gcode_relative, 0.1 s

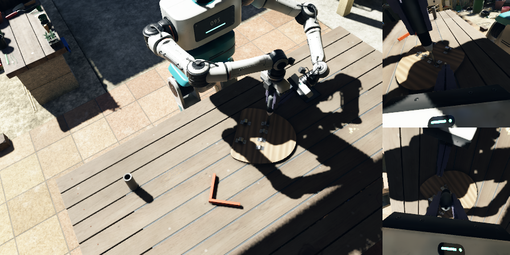R 471 66 175, -1 0 -100, 100 -1 -1, 31. L 435 131 66, -13 -83 -54, -99 16 0, 2. Base. Camera 1113 -584 1287, -54 21 -81, 51 85 -12

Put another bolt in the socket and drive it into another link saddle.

T1 G91 G1 X0.0 Y0.0 Z0.0 A0.0 B0.0 C0.0 S21.8
T2 G91 G1 X0.6 Y-10.8 Z-8.6 A-1.0 B0.3 C2.1 S0.0
